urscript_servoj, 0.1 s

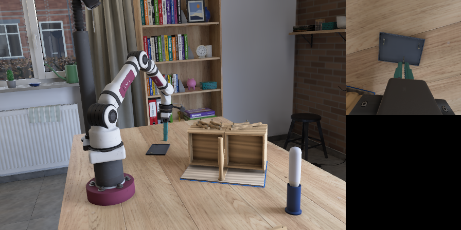R joints -49 50 81 -10 59 -129, 297 376 57, -7 4 -100, 36 93 1, 6. Camera -18 -1036 523, 24 94 -23, 96 -26 -6
servoj([-0.8636, 0.8760, 1.4051, -0.1686, 1.0214, -2.2523])
rq_move(236)

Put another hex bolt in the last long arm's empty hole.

servoj([-0.8880, 0.7546, 1.4471, -0.3176, 1.0719, -2.1690])
rq_move(255)
